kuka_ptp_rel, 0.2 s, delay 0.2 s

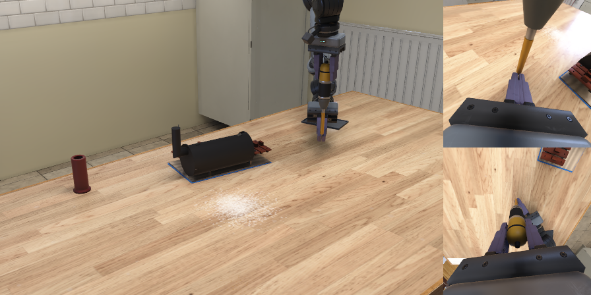R joints 82 6 -117 74 -56 3 55, 482 1 266, -3 11 -99, -96 -27 0, 35. L joints 23 16 -78 49 8 12 -143, 472 12 69, 56 -65 -52, -76 -65 -1, 2. Torso joints 668. Base. Camera 1435 -1183 647, -71 59 -38, 64 77 -1

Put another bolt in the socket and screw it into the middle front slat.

R: GRIP(0.0)
L: GRIP(16.8)
